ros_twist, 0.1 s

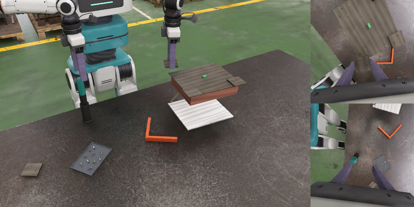R 392 -190 272, 0 0 -100, 100 1 0, 78. L 430 195 242, 0 0 -100, 91 -41 0, 58. Base. Camera 1344 -359 802, -71 37 -59, 46 89 0

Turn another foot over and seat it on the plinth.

right_twist: {linear: {x: 0.000, y: 0.000, z: 0.000}, angular: {x: 0.00, y: 0.00, z: 0.00}}
right_gripper: {position: 0.078}
left_twist: {linear: {x: 0.028, y: 0.005, z: -0.047}, angular: {x: -0.01, y: 0.00, z: 0.84}}
left_gripper: {position: 0.048}
cmd_vel: {linear: {x: 0.000, y: 0.000}, angular: {z: 0.00}}
